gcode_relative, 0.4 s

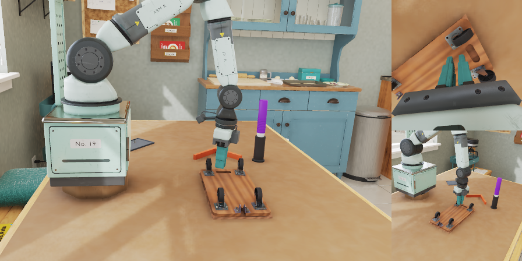R 387 19 60, -5 4 -100, 43 90 1, 12. Camera 144 -1026 453, 14 95 -26, 99 -14 4

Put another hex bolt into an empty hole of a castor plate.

G91 G1 X25.2 Y9.3 Z15.2 A0.7 B-1.0 C33.9 S31.9
